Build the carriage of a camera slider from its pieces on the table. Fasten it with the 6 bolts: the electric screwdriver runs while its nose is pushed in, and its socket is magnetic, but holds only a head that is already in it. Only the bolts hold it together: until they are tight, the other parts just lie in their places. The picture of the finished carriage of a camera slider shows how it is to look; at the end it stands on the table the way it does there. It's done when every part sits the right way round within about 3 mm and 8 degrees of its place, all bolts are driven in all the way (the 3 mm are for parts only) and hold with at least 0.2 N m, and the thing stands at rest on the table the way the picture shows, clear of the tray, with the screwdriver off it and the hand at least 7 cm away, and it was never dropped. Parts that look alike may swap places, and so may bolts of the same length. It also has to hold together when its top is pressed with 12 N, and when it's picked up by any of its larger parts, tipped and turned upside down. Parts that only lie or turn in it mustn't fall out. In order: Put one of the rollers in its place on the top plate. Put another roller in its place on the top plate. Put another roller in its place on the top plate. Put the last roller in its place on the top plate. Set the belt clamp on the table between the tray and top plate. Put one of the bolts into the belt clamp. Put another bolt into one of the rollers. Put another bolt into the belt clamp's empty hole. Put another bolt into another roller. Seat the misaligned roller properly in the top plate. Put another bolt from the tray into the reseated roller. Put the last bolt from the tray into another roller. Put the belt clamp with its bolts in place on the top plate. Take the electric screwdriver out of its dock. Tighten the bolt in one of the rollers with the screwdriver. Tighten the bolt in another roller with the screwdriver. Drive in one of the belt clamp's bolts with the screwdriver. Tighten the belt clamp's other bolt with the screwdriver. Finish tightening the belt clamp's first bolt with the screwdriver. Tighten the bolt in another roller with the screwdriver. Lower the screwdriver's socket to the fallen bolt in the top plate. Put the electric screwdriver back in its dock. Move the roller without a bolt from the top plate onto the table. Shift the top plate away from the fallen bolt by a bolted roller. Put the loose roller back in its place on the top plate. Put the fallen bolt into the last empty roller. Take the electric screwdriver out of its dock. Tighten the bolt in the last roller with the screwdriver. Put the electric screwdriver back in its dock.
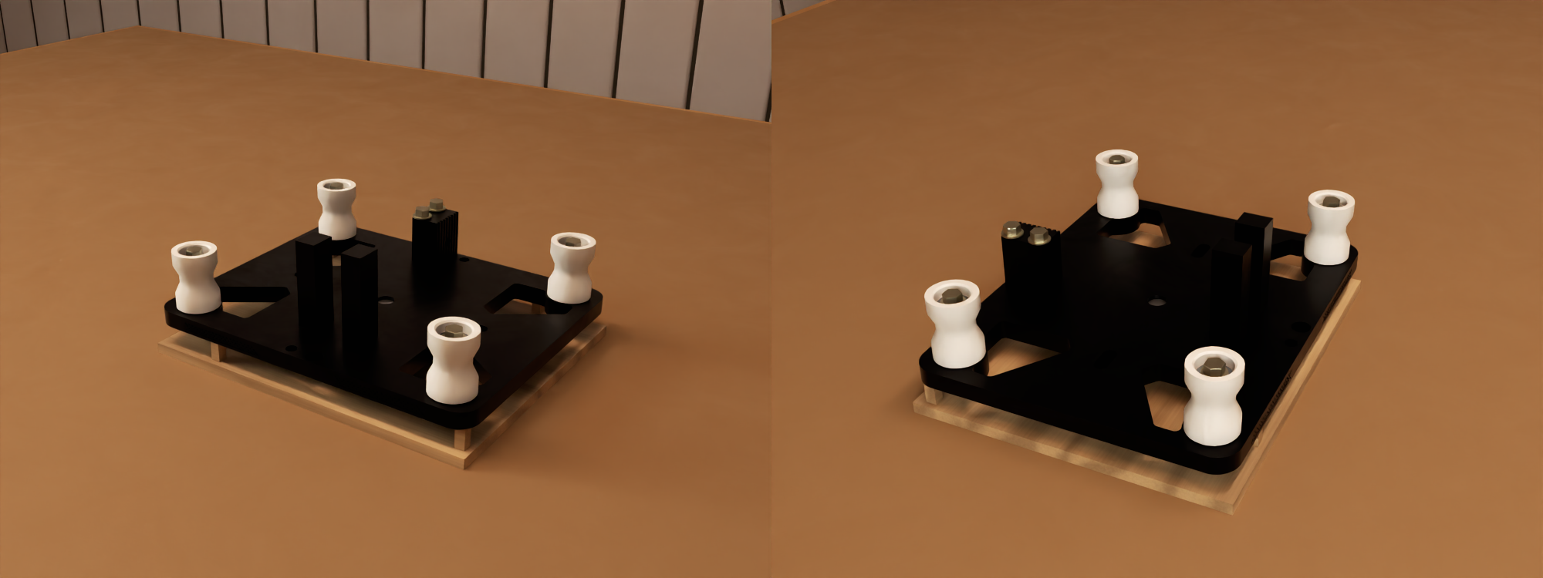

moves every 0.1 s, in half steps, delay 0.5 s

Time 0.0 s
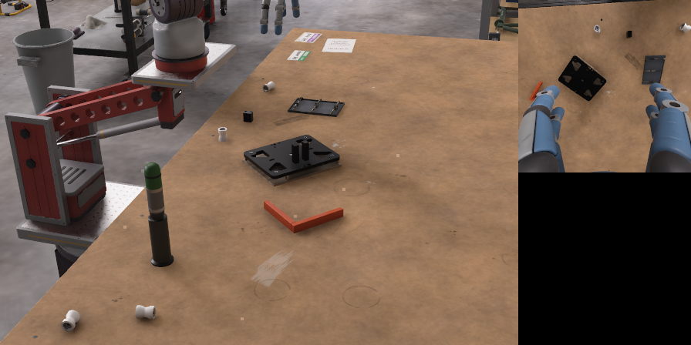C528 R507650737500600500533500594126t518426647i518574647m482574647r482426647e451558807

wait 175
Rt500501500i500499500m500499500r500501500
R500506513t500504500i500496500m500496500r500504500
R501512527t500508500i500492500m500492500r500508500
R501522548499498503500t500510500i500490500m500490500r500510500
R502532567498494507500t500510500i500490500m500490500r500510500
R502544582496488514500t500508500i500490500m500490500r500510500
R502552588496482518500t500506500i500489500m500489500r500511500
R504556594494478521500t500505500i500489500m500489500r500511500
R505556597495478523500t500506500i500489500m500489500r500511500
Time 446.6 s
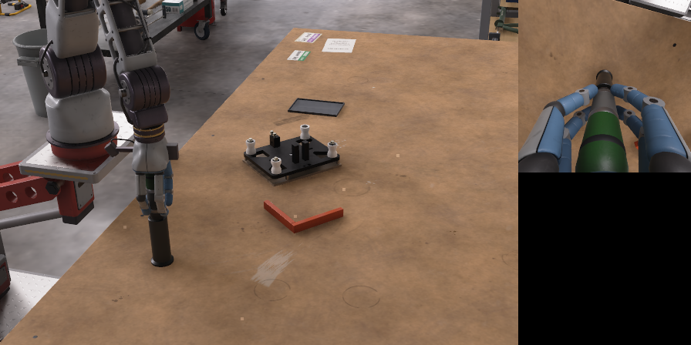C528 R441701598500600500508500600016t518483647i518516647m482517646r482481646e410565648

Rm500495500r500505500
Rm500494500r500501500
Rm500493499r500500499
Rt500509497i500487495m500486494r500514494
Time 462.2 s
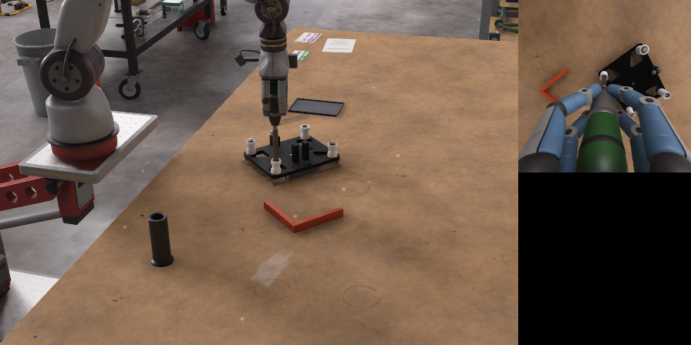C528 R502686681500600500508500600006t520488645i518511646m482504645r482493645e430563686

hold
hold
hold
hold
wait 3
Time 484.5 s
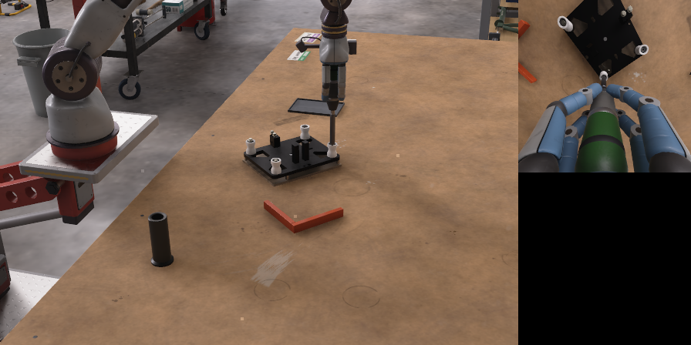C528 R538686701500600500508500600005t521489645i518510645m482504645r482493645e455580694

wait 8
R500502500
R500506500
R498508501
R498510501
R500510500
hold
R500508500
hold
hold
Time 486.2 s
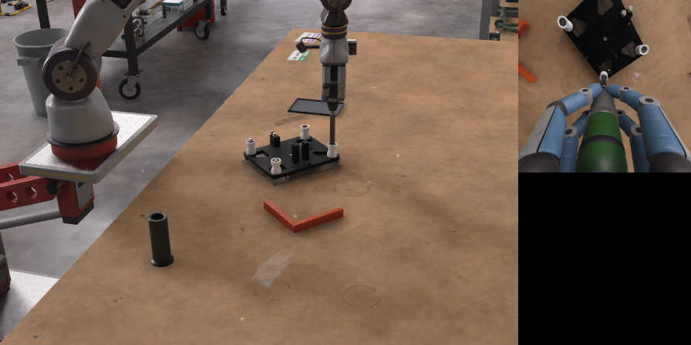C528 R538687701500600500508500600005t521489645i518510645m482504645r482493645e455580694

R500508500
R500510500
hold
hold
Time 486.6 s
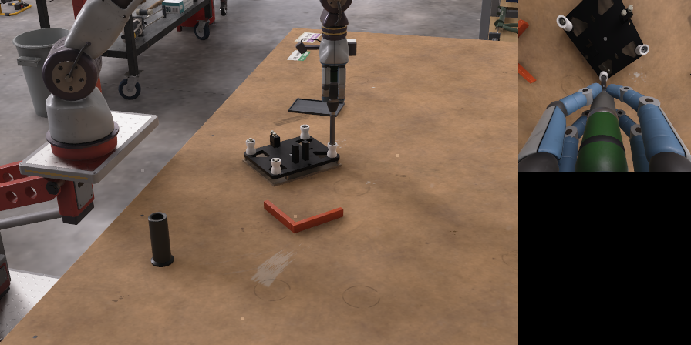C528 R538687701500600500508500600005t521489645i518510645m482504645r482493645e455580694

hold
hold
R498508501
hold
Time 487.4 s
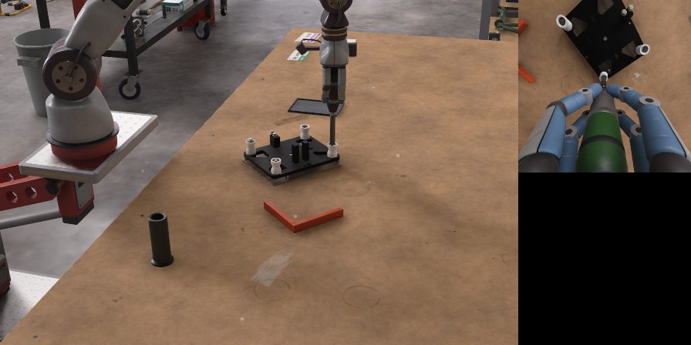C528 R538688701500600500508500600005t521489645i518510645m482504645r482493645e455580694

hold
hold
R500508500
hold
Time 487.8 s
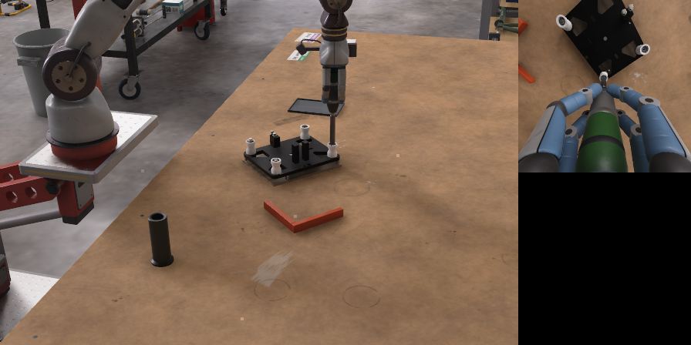C528 R538688701500600500508500600005t521489645i518510645m482504645r482493645e455580694

hold
hold
hold
hold
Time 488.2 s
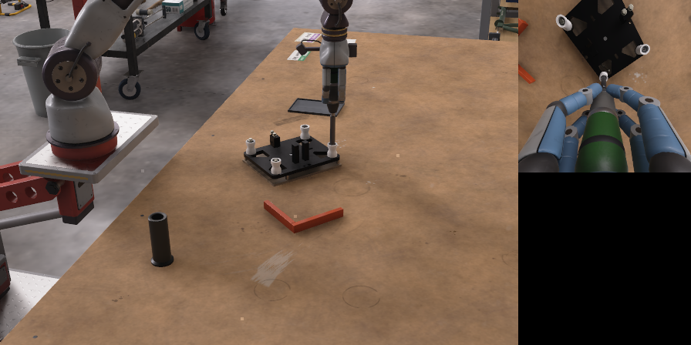C528 R538688701500600500508500600005t521489645i518510645m482504645r482493645e456580694

hold
hold
R500508500
hold
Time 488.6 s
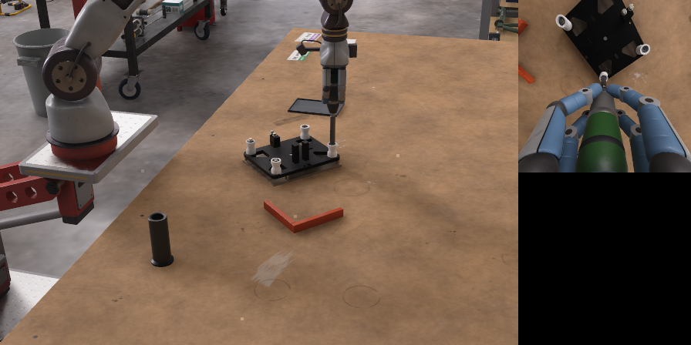C528 R538688701500600500508500600005t521489645i518510645m482504645r482493645e456580694

hold
R498508501
hold
hold
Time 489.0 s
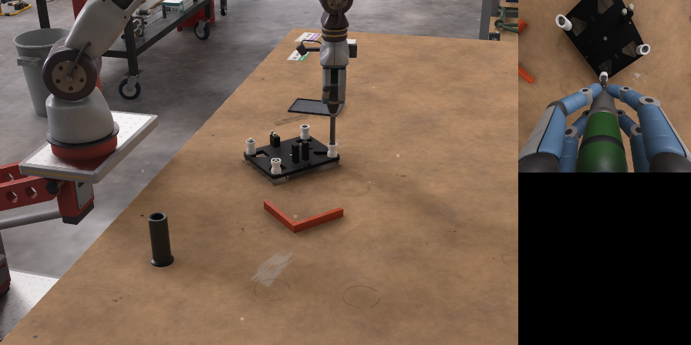C528 R538688701500600500508500600005t521489645i518510645m482504645r482493645e456580694

hold
R500508500
hold
hold
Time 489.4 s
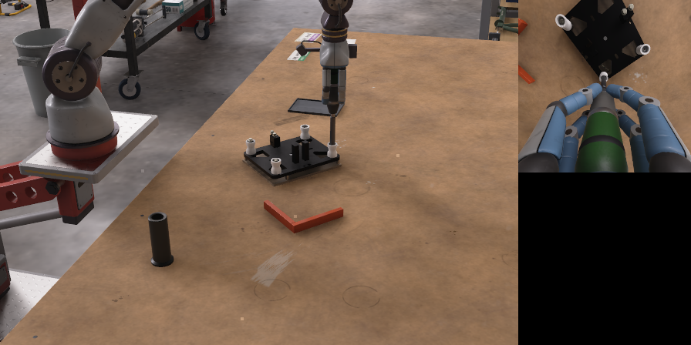C528 R538689701500600500508500600005t521489645i518510645m482504645r482494645e456580694

hold
hold
hold
R500506500
R500502500
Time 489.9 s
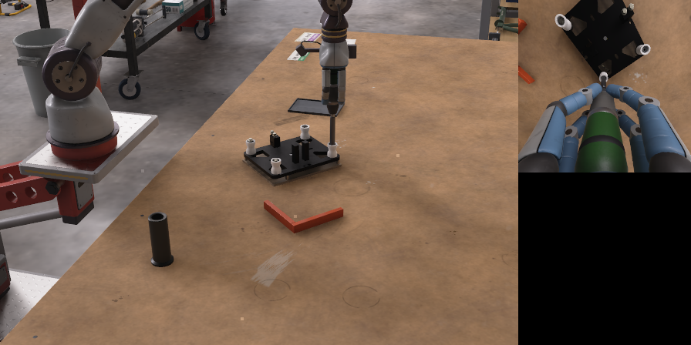C528 R538689701500600500508500600005t521489645i518510645m482504645r482493645e456580694

R498496501
R498496501
hold
hold
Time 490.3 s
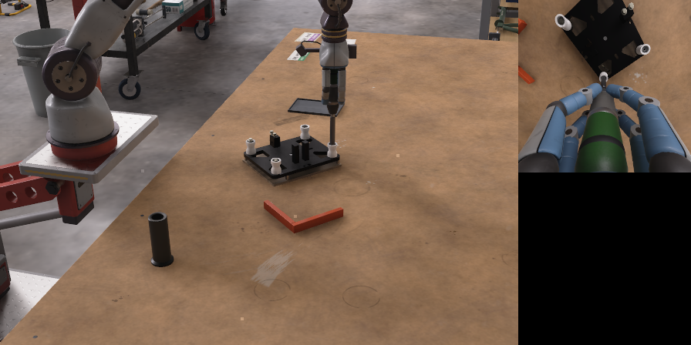C528 R538689701500600500508500600005t521489645i518510645m482504645r482493645e456580694

hold
hold
hold
hold
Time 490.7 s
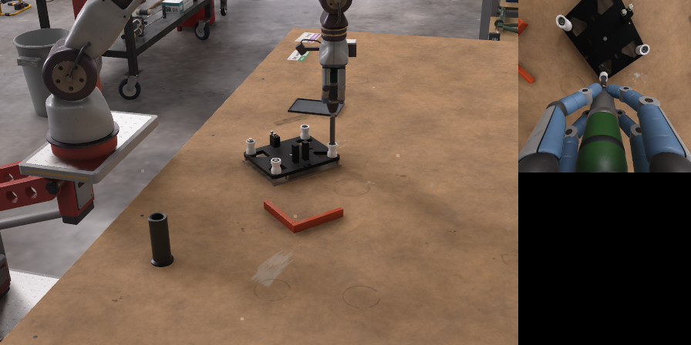C528 R538688701500600500508500600005t521489645i518510645m482504645r482493646e455580694

hold
hold
hold
hold
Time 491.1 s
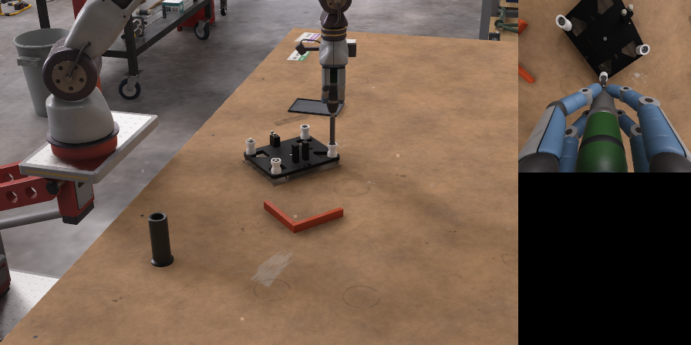C528 R538688701501600500508500600005t521489645i518510645m482504645r482493646e455580694

hold
hold
R500500500
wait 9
R500496500
R499484498
R491470503
R468460513
R443468526
R420476533
R409486537
R410490539
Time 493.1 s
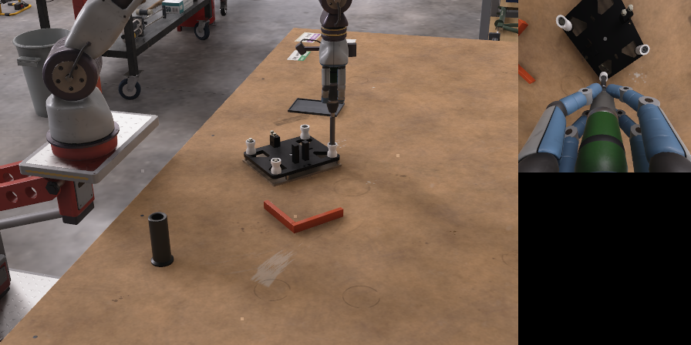C528 R538686701501600500508500600005t521489645i518510645m482504645r482493646e454579694

R418492538
R431494534
R445500525
R461508517
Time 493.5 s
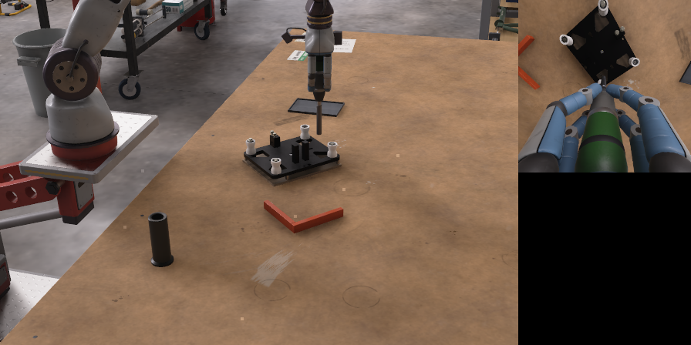C528 R525681706501600500508500600005t521489645i518510645m482504645r482493646e441570696

R474510511
R489508504
hold
R500498500
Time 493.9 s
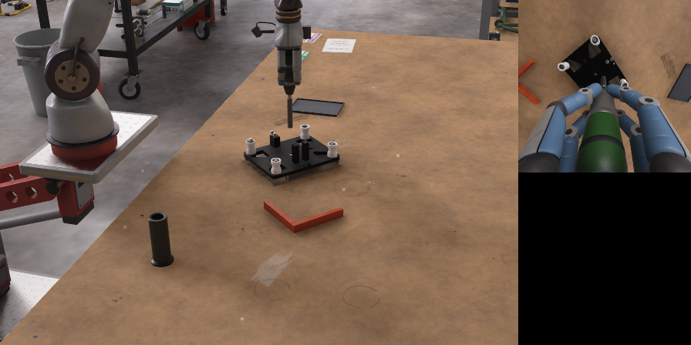C528 R509680714501600500508500600005t521489645i518510645m482504645r482493646e431564698

hold
hold
hold
hold
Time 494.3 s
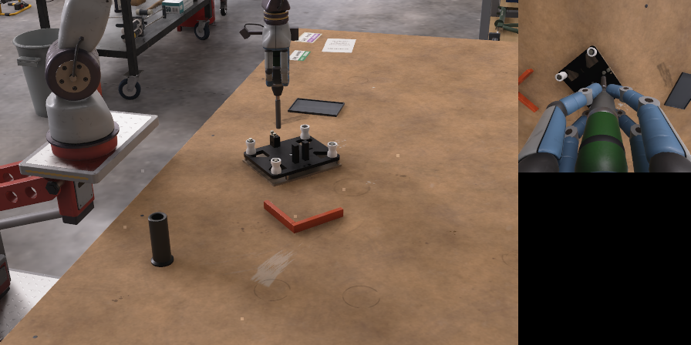C528 R505682716501600500508500600005t521489645i518510645m482504645r482493646e429564699

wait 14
R500500500
R496504499
R490510501
R488510502
R490510501
R494508500
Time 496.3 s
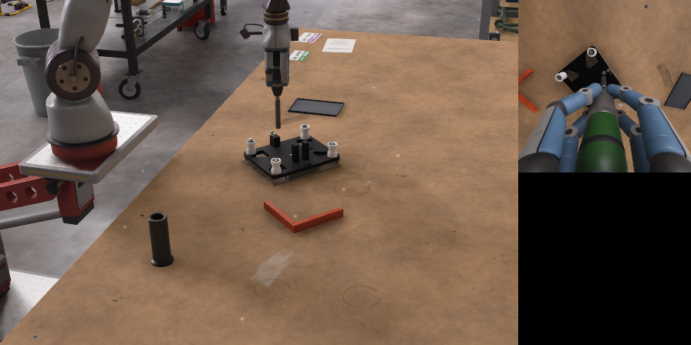C528 R505682716500600500508500600005t521489645i518510645m482504645r482493646e429564699

R496506501
hold
R501502502
R501504502
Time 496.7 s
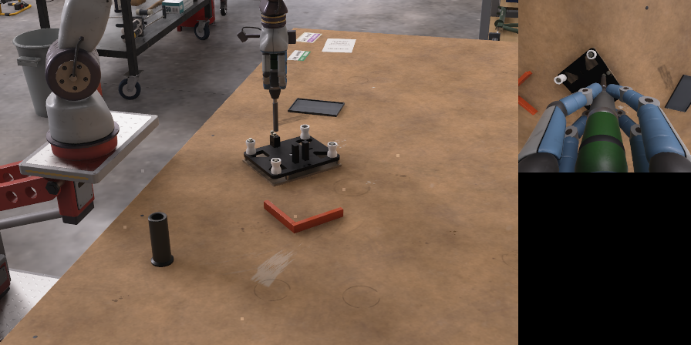C528 R503684716500600500508500600005t521489645i518510645m482504645r482493646e429564699

R501506502
R498506501
R500510500
hold
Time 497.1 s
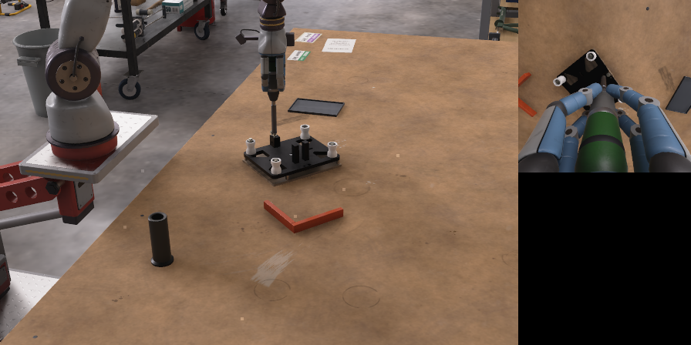C528 R502685716500600500508500600005t521489645i518510645m482504645r482493646e430564699

hold
R500500500
R500492500
hold
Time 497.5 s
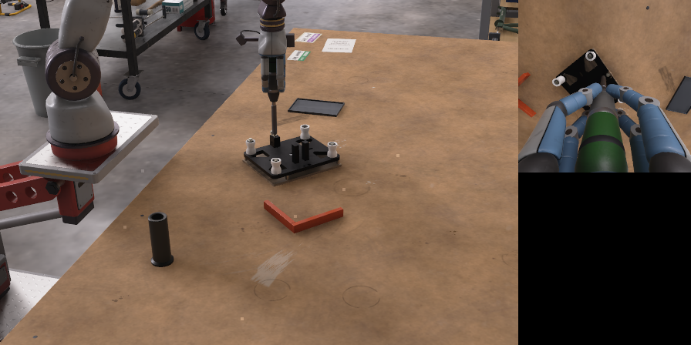C528 R502686716501600500508500600005t521489645i518510645m482504645r482493646e430564699

hold
hold
hold
hold
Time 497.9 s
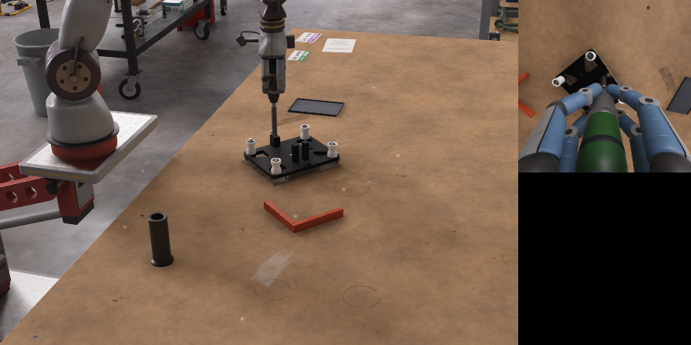C528 R502686716500600500508500600005t521489645i518510645m482504645r482493646e430564699

hold
hold
hold
hold
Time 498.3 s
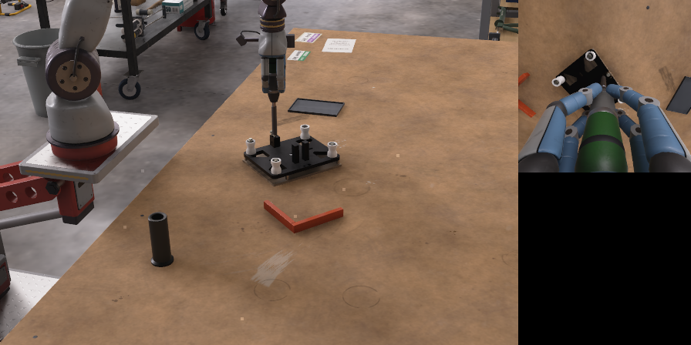C528 R502686716500600500508500600005t521489645i518510645m482504645r482493646e430564699

hold
hold
hold
hold
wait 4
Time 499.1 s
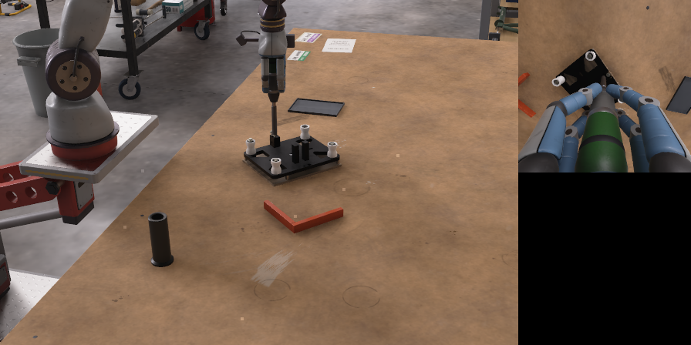C528 R502686716500600500508500600005t521489645i518510645m482504645r482493646e430564699

hold
hold
hold
R497496499
